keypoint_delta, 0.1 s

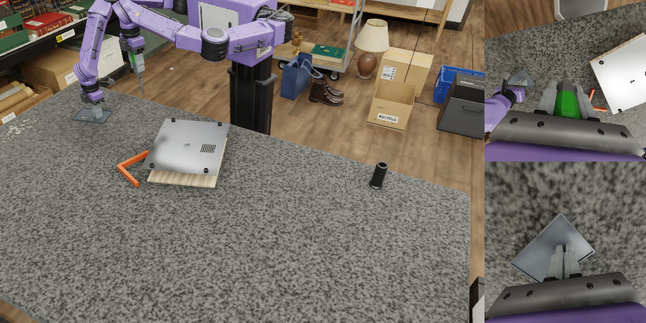R -615 901 1358, -1 100 0, 75 1 -66, 6. L -390 649 1310, 2 100 1, 68 0 -73, 33. Base. Camera 919, 1 65 76, 100 -1 0

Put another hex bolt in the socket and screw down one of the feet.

R503493507504499497497499503 L499497506492500508506500493 B500500500
